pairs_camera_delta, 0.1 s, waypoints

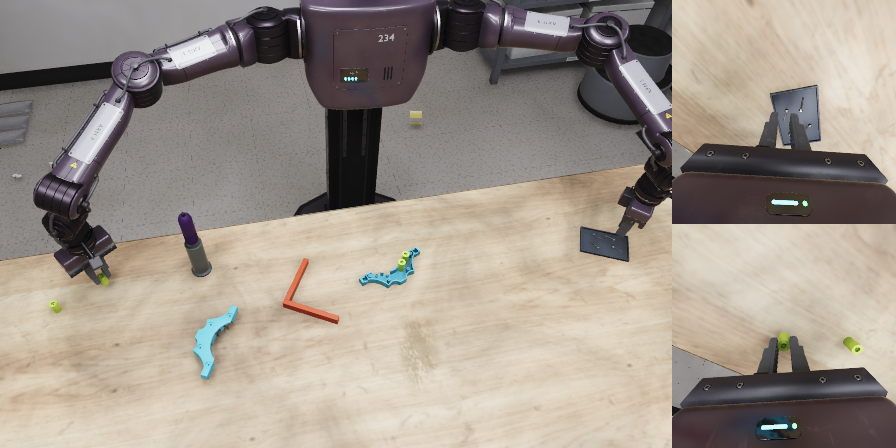R -537 117 1262, 0 62 79, -69 57 -45, 16. L 695 10 1338, -3 60 80, -53 67 -52, 16. Base. Camera 1108, 0 -62 -79

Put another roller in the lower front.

R: position x=+41 y=-4 z=-26 rotation rx=+0.1 ry=+0.5 rz=+0.1 grip=-16 | L: position x=+1 y=+0 z=+0 rotation rx=-0.1 ry=+0.1 rz=+0.6 | base forward=+0 left=+0 turn_left=+0.0
